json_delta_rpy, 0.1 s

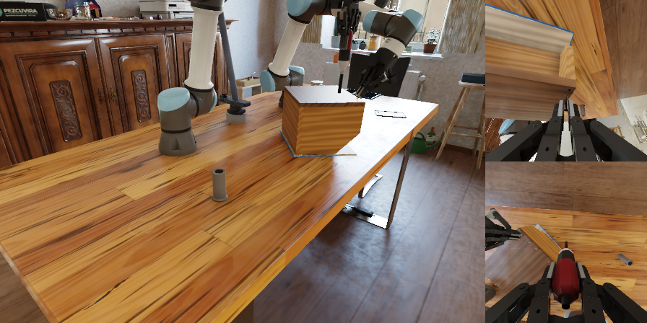R 595 -191 421, 1 1 -100, 7 -100 -1, 30. L 603 -11 243, -28 -49 -83, 87 -50 -1, 6. Camera 989 -1130 489, -58 69 -43, 76 64 1

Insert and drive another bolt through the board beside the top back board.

{"right": {"position": {"x": 0.0, "y": 0.1, "z": 0.0}, "grip": 0.23}, "left": {"position": {"x": 0.0, "y": 0.1, "z": 0.0}, "grip": 0.00}}
